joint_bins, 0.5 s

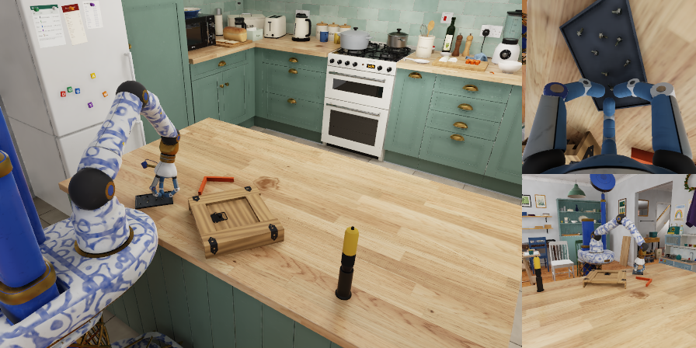R joints -27 56 -2 86 13 55 18, 455 231 18, -32 0 -95, 95 -2 -32, 14, tips 0 -15 133, 13 8 133, -13 8 133. Torso joints 534. Base. Camera -383 -873 868, 71 51 -49, 59 -81 0

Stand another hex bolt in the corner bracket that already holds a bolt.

128 134 128 122 128 132 128 25 128 128 128 128 128 128 128 128 128 128 128 128 128
